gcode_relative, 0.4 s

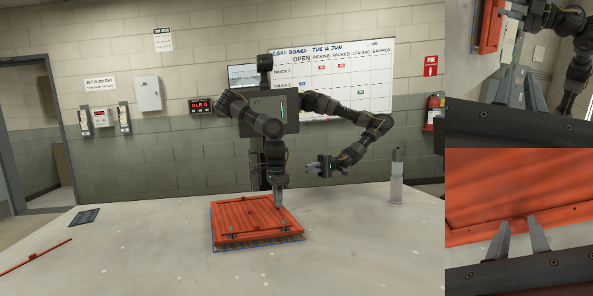R 591 -77 66, 0 0 -100, -99 -10 0, 28. L 414 114 136, 34 -94 0, -1 0 100, 18. Base. Camera 1363 -254 428, -99 -3 -16, -1 100 -9

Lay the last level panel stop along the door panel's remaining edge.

T1 G91 G1 X-0.4 Y-0.1 Z28.6
